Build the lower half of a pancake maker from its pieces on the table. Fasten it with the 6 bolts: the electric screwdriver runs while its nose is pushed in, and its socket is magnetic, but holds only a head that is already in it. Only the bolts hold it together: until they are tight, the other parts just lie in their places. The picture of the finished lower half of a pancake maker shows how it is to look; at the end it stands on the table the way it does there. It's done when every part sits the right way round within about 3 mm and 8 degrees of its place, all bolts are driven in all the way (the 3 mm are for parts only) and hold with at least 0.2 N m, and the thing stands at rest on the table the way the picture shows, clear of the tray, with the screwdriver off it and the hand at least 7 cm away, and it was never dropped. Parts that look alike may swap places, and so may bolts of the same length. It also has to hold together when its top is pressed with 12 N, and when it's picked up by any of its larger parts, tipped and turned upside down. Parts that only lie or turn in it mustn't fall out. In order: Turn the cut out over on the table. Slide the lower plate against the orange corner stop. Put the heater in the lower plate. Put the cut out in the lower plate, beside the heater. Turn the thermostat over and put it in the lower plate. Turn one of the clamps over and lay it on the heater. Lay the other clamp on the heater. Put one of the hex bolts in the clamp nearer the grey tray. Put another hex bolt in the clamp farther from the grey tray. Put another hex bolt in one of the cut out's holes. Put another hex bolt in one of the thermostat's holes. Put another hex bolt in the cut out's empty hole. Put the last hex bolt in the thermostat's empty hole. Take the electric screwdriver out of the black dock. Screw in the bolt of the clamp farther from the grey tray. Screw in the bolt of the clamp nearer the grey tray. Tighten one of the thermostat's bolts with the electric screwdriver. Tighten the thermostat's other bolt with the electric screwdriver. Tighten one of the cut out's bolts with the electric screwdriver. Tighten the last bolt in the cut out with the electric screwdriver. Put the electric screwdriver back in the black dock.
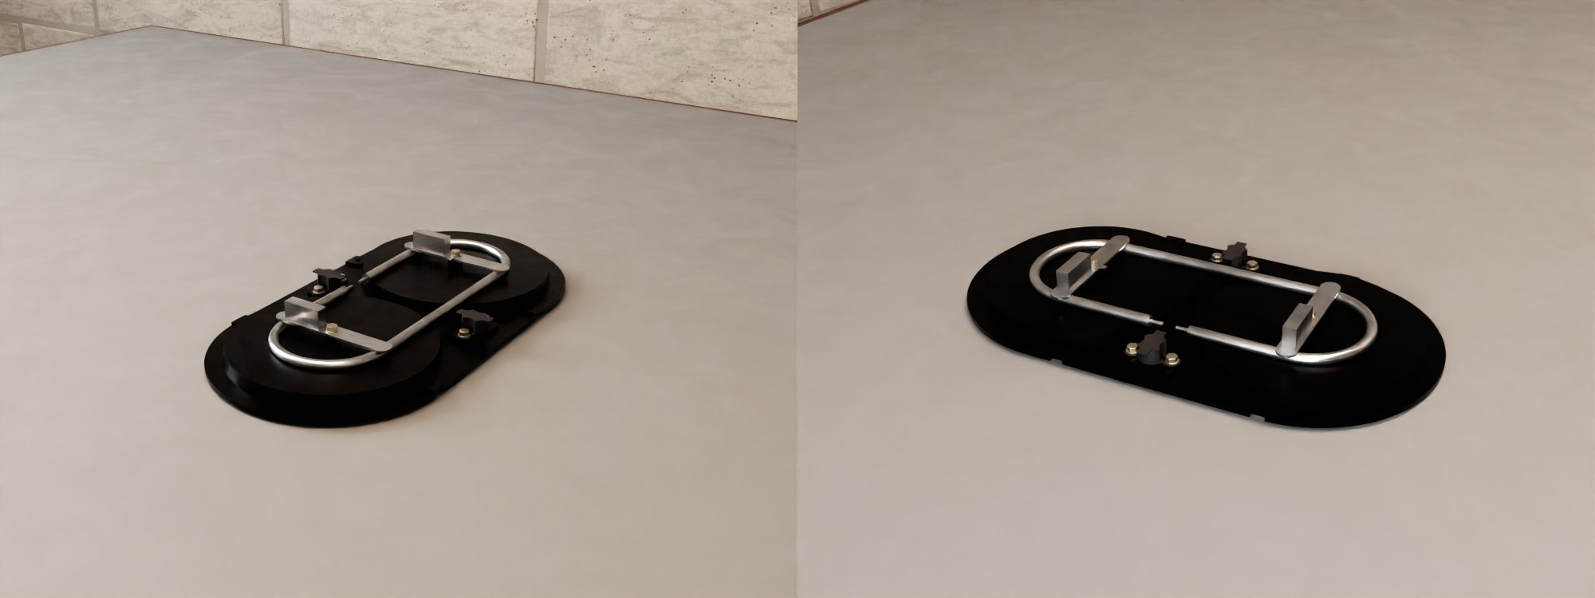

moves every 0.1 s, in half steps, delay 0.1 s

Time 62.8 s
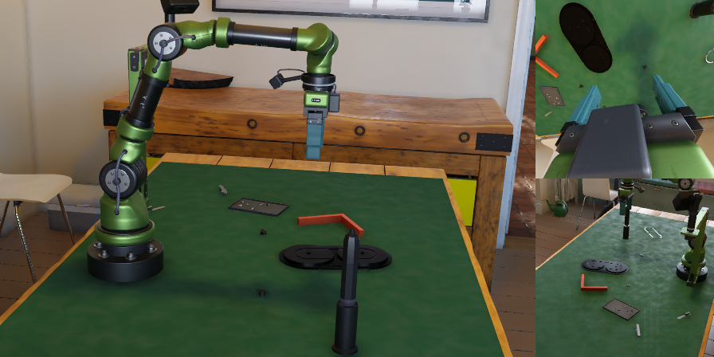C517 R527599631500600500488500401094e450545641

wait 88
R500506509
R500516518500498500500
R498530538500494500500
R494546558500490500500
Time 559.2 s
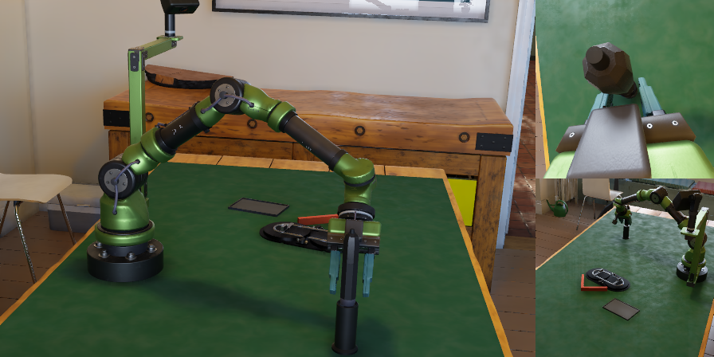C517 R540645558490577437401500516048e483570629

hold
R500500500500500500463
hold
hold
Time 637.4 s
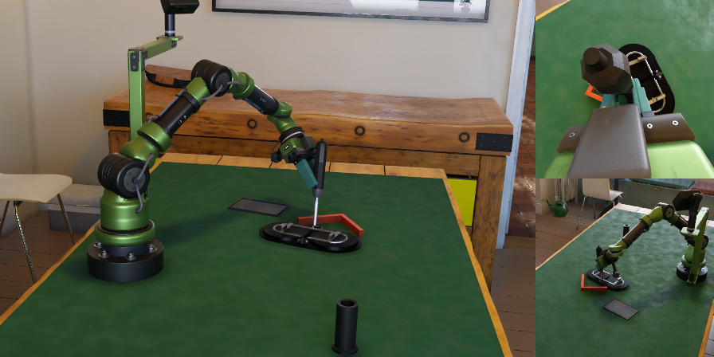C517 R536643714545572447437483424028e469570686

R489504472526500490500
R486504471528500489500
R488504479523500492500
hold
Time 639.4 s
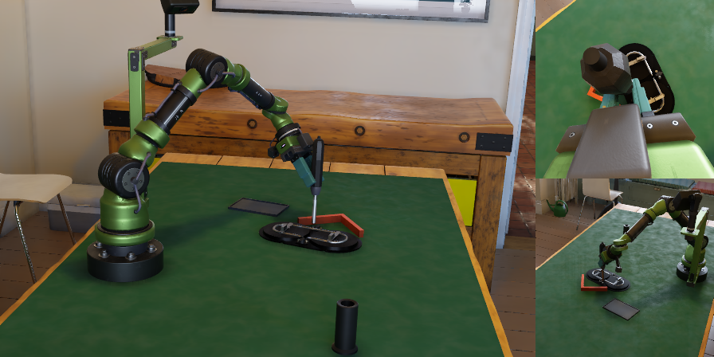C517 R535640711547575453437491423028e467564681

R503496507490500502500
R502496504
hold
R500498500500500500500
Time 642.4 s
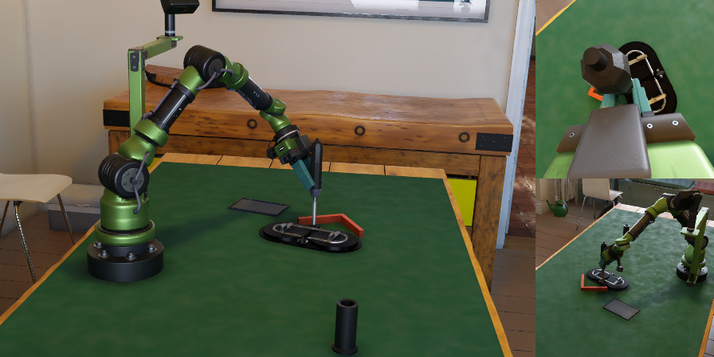C517 R534641709550577459437500423028e465561677

R500504500
R500506500
R499502498
R498500496
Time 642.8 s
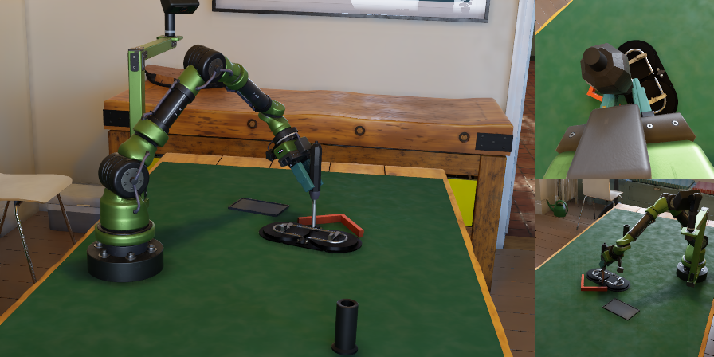C517 R533642709550577459437500423028e465561677

hold
hold
R497502499
hold
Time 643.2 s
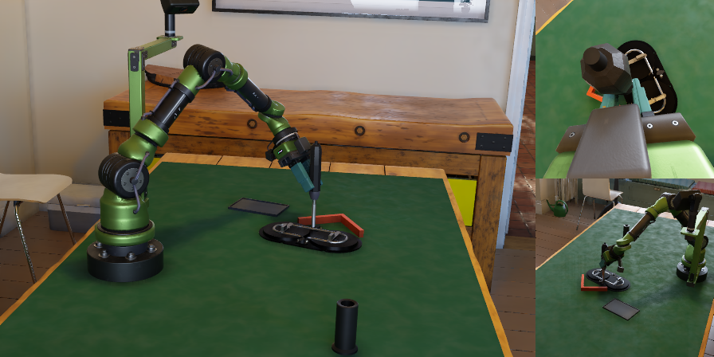C517 R533642709550577459437500423028e465560677

hold
R498500501
R496500502
hold
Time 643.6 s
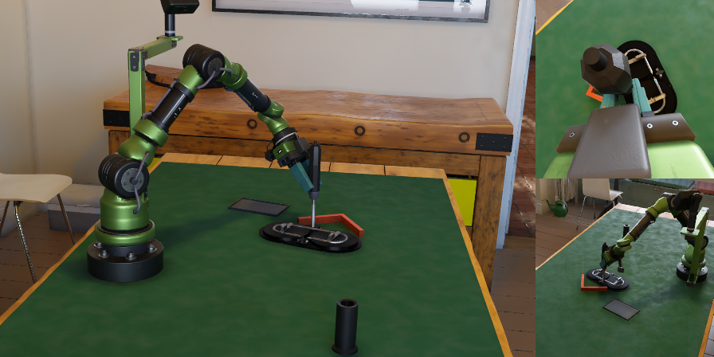C517 R533642709550576459437500423028e465560677

hold
hold
hold
hold
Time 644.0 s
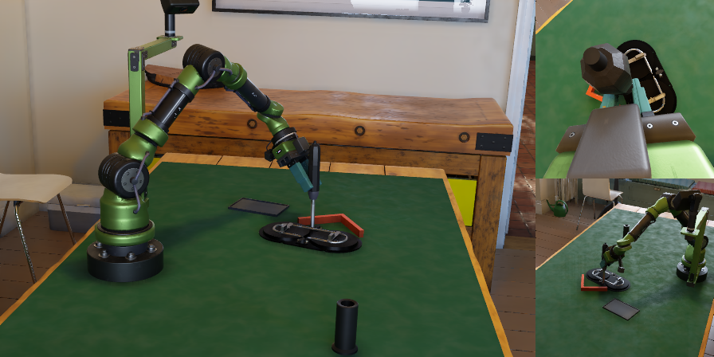C517 R533642709550576459437500423028e465560677

hold
hold
R501496502
R501490502
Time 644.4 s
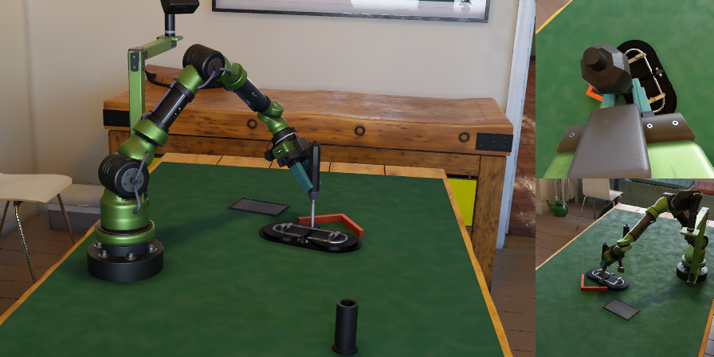C517 R533642709550576459437500423028e465560677

R500486500501500497500
R497490499501500493500
R490494498503498488500
R486492498502498481500
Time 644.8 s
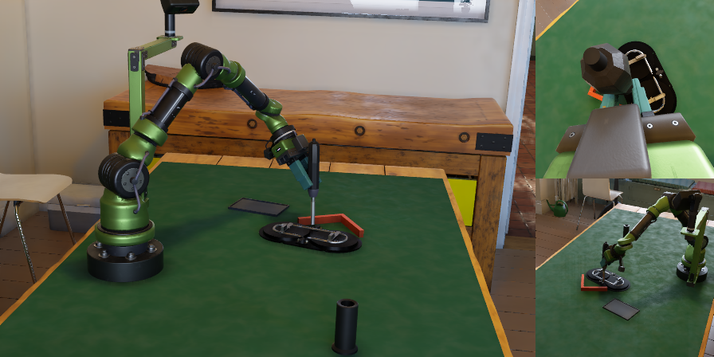C517 R532641709552575460437503422028e464559676

R481492498503500479500
R479496499504500476500
R484498499504498480500
R490498498502498486500
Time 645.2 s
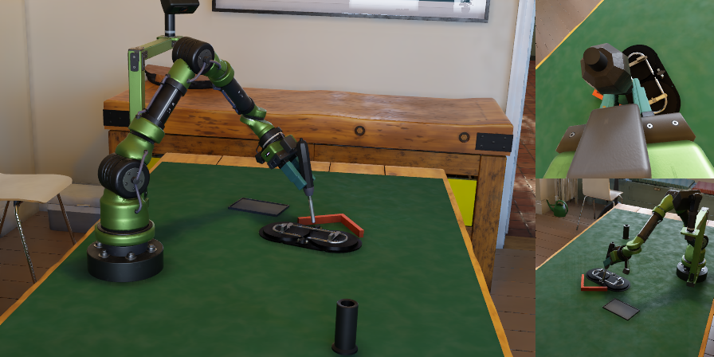C517 R528640708564567463439515422028e459556676

R495498498
hold
R500498500
R500498500499500498500
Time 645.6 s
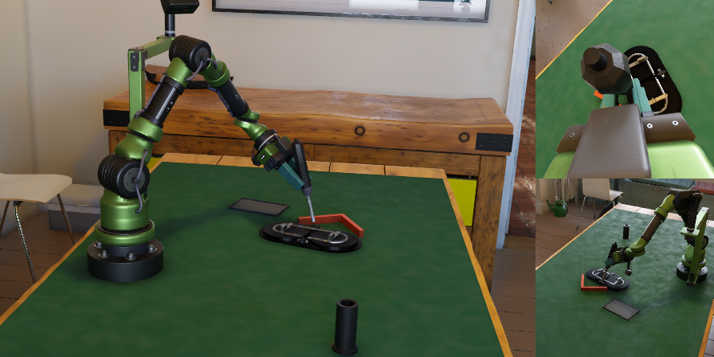C517 R527640708567564464440518422028e457555676

hold
hold
hold
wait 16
R503500496504500505500
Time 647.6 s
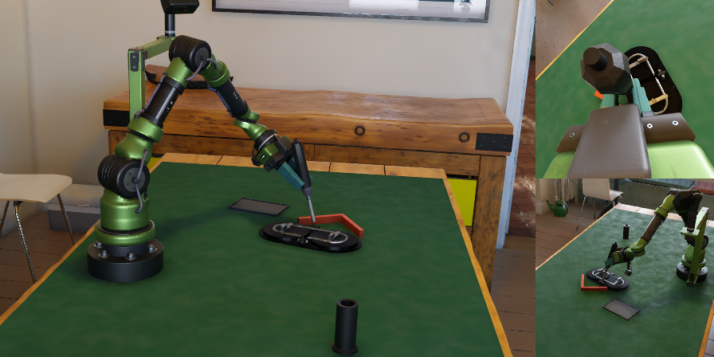C517 R527640708568564463440518422028e457555676

R510504489512500512500e513494472
R515508484517500518500
R516510482518500520500
R513508485516500515500
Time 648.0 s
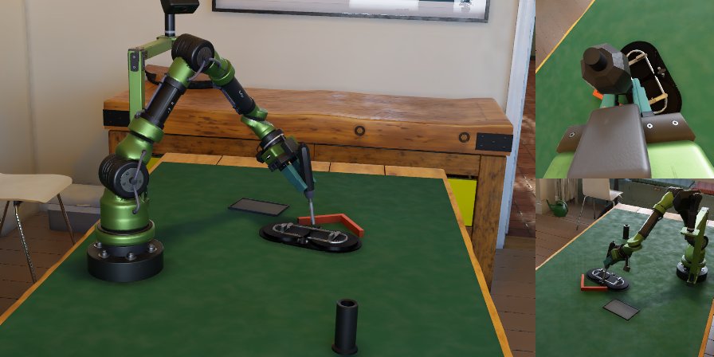C517 R530641706561574470438520424028e459554671

R507504492508500507500
R502502499
R500504500500500500500
R500504500
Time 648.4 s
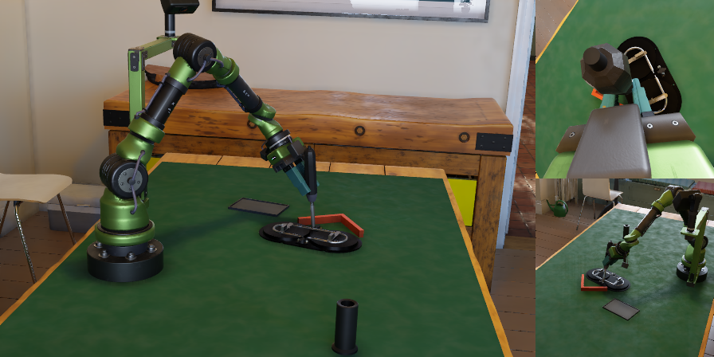C517 R531643704557578474437520425028e461553668

R501502502
R502500508495500503500
R506498517484500508500
R509498524476500511500
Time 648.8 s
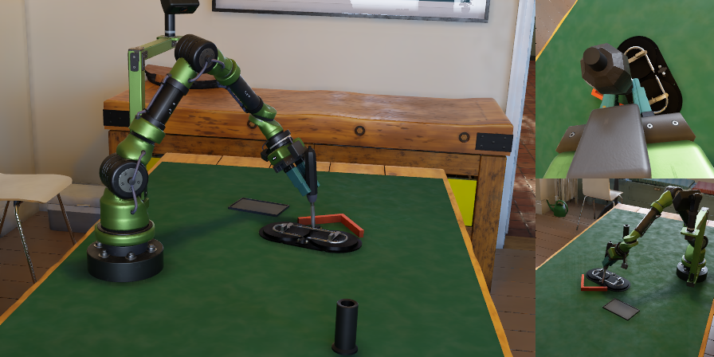C517 R531643705556578471437517424028e461554668

R513500527473498513500
R508502523478498510500
hold
hold
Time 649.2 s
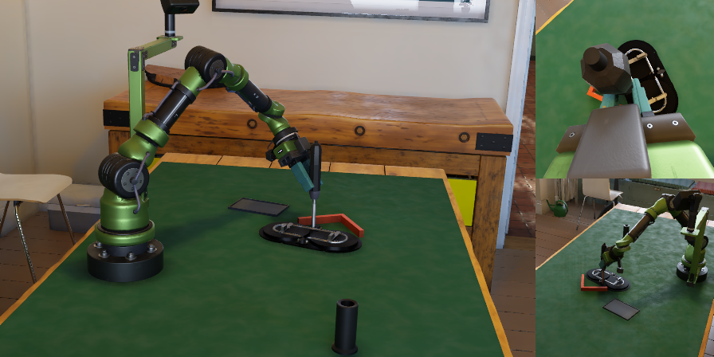C517 R533643710550576458436499423028e466561678

R500504500501500502500
hold
hold
hold
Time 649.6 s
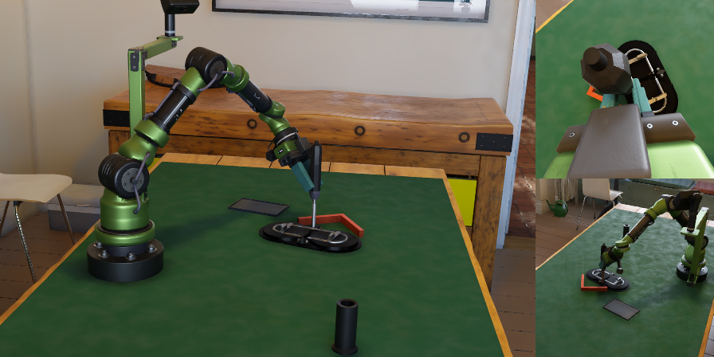C517 R534643710550576457437498423028e466562678

hold
R499502498
R499496498
R499490498503500501500
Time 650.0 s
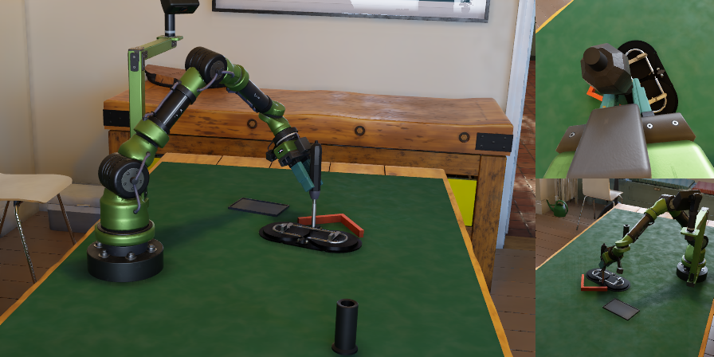C517 R534643710550576458437498423028e466562678

R500488496504500498500
R499490494507500497500
R495492489513500494500
R492490484518500491500
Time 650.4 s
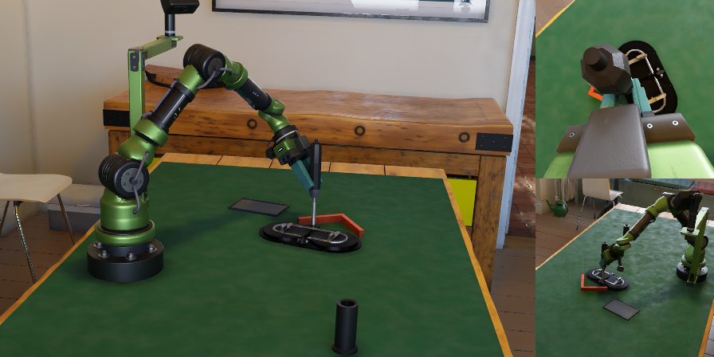C517 R533641709550577461437502423028e465560676

R492490479520500491500
R491492482518502491500
R493494486514502493500
R496496491509500496500
